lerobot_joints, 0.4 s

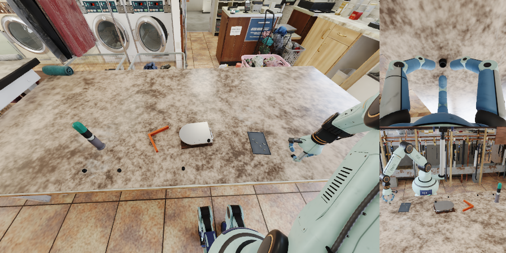R joints 46 31 101 12 41 -11, 329 -365 21, 0 0 -100, 72 -69 0, 32, tips 0 -24 133, 21 12 132, -21 12 132. Torso joints 155. Base. Camera 57 207 639, 62 -3 -78, -4 -100 0
{"j1.pos": 46.0, "j2.pos": 30.8, "j3.pos": 100.6, "j4.pos": 12.5, "j5.pos": 41.3, "j6.pos": -11.0, "grip.pos": 23, "thumb_x.pos": 0.0, "thumb_y.pos": -24.2, "thumb_z.pos": 132.6, "index_x.pos": 20.8, "index_y.pos": 12.0, "index_z.pos": 132.5, "middle_x.pos": -20.8, "middle_y.pos": 12.0, "middle_z.pos": 132.3, "t1.pos": 155.0, "forward.pos": 0.0, "left.pos": 0.0, "turn_left.pos": 0.0}

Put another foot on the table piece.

{"j1.pos": 45.9, "j2.pos": 31.7, "j3.pos": 101.1, "j4.pos": 12.9, "j5.pos": 39.8, "j6.pos": -11.4, "grip.pos": 23, "thumb_x.pos": 0.0, "thumb_y.pos": -24.0, "thumb_z.pos": 131.9, "index_x.pos": 20.8, "index_y.pos": 12.1, "index_z.pos": 132.4, "middle_x.pos": -20.9, "middle_y.pos": 12.0, "middle_z.pos": 132.2, "t1.pos": 155.0, "forward.pos": 0.0, "left.pos": 0.0, "turn_left.pos": 0.0}
